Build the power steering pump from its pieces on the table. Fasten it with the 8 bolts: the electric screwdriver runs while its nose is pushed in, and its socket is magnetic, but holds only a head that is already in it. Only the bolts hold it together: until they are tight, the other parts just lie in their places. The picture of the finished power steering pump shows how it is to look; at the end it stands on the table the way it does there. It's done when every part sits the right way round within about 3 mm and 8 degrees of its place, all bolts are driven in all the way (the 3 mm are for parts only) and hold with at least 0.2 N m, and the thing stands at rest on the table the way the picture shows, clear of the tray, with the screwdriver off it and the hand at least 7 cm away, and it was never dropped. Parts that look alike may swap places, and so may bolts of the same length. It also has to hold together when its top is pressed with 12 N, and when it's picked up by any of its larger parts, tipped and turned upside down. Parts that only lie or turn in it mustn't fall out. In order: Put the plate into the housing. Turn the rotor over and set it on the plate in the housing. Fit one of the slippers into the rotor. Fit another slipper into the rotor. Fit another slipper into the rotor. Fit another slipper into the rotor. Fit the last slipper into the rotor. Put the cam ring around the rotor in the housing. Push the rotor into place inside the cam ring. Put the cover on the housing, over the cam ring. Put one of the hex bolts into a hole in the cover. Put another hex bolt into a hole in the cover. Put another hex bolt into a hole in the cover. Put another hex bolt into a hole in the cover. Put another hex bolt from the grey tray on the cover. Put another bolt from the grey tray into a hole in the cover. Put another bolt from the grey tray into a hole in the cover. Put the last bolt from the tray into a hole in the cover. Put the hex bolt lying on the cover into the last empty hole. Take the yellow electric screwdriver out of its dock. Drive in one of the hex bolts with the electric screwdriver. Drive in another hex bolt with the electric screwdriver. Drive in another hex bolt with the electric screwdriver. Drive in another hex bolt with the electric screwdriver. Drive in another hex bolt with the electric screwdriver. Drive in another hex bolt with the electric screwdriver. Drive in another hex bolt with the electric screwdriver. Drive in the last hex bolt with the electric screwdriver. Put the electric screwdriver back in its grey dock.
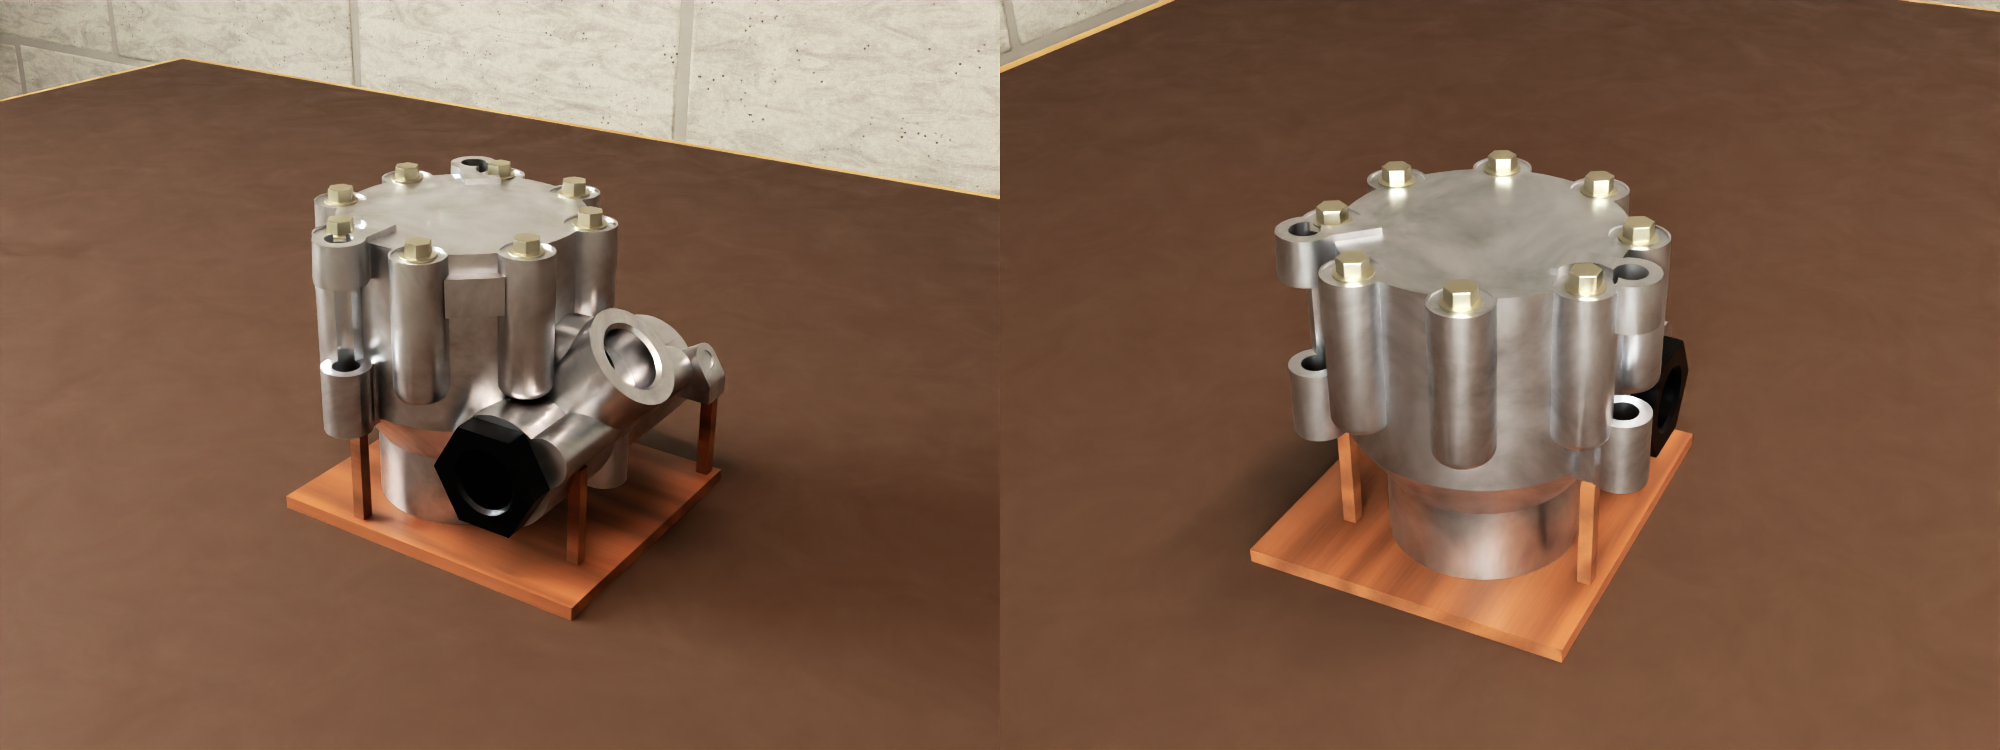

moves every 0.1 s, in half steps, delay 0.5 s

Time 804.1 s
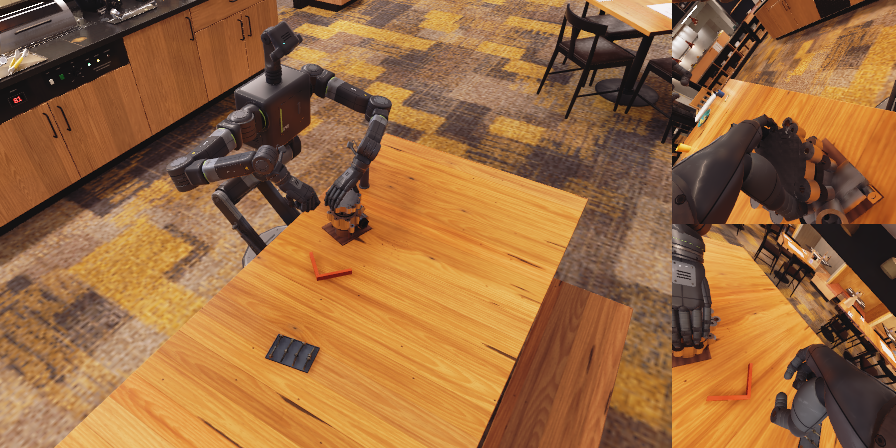C542 R469767566500600500597500477011t517529606i517565608m506544574r490540566l479539560e372742585 L502803622504600494586500551096t515507623i521378612m504392625r488387618l472391598e537758710

hold
hold
hold
Lt496473502
hold
hold
hold
hold
Lt497473502
hold
hold
hold
hold
Li499502501
hold
Li500502501
Lr499508503
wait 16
Lr499507502
hold
hold
hold
hold
hold
hold
L498494502498502500500
L498496504496502500500
L500498504
L500502504
L500508502
L498516502
L500520502500502500500
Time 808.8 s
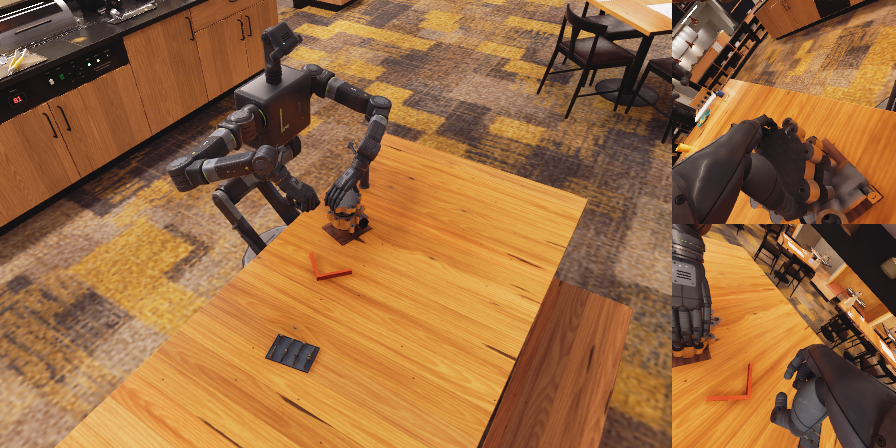C542 R469767566500600500597500477011t517529606i517565608m506544574r490540566l479539560e372742585 L502803622504600493586500550096t514507623i521378612m504392625r488387618l472391598e537759710

L500524502500504500500t498481502i500501500m501513501r499505502
L500520502t499495501m500504501r500501501
L500514502t500501500i500499500m500499500r500499500l500499500
L500504502t499501499i500498499m500499499r500499499l500498499
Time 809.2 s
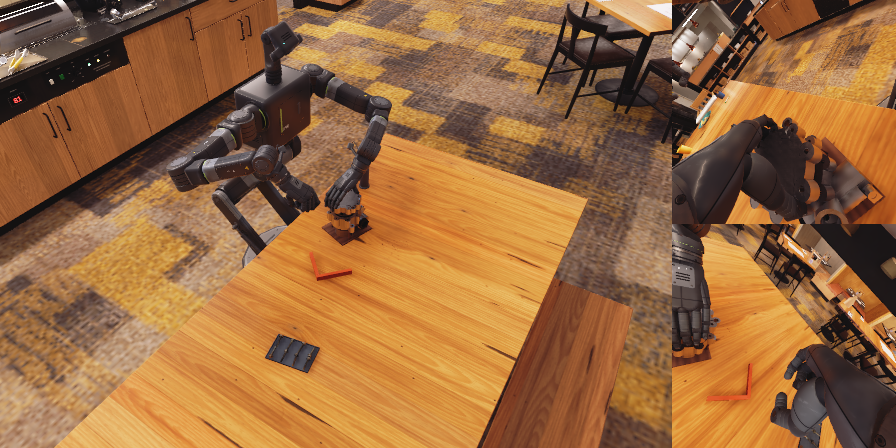C542 R469767566500600500597500477011t517529606i517565608m506544574r490540566l479539560e372742585 L502806622504600492586500550096t515507623i521378612m504392625r488387618l472391598e537760711

L500500504t500502498m500497498r500498498l500498498
Lt499506498i500498499m500495497r500495496l500496496
L500496504t500512496i500498498m500490493r500492494l500493493e502492498
L500490504t501519492i500496498m500483487r500487490l499491491
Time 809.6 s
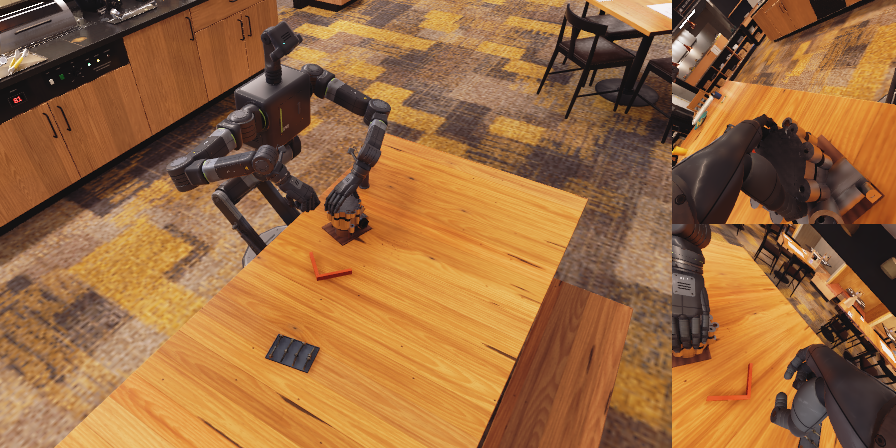C542 R469767566500600500597500477011t517529606i517565608m506544574r490540566l479539560e372742585 L502811622504600493587500549096t515508623i521378611m503391625r488386618l471390598e536763710

L502480504t503519489i500496498r500489491l499492492
L500470504t500513490i500497498m501491492
L500460502r500498498
L498452502t499502497l500499499
